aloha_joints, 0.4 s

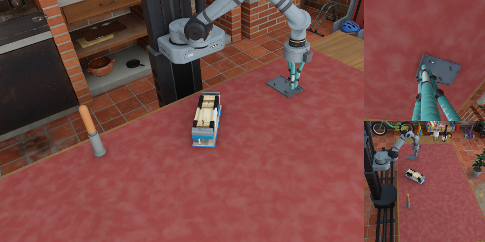R joints 0 -42 43 93 -14 52 56, 522 276 42, 1 0 -100, -45 -89 0, 6. Torso joints 677. Base. Camera 1435 -639 906, -72 29 -63, 46 88 -13
[0.000, -0.741, 0.751, 1.617, -0.249, 0.900, 0.980, 0.04, 0.677, 0.000, 0.000, 0.000]

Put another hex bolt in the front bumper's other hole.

[0.144, -0.765, 0.655, 1.748, -0.230, 0.855, 0.647, 0.00, 0.677, 0.000, 0.000, 0.000]
